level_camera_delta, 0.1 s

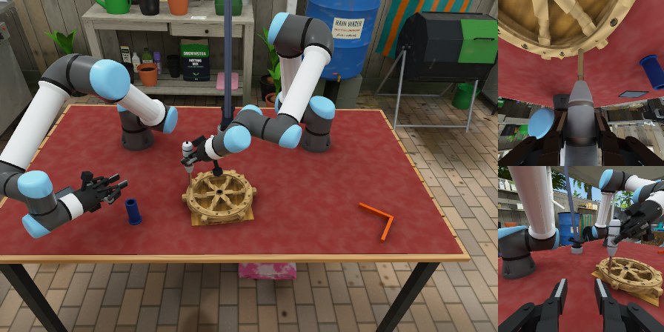R -422 839 867, 61 10 79, 79 0 -61, 40. L -183 806 969, -63 65 42, -57 -1 -82, 37. Camera 1001, 2 65 76, 100 -4 0

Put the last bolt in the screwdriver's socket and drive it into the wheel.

R500500500 L500505500500500500490
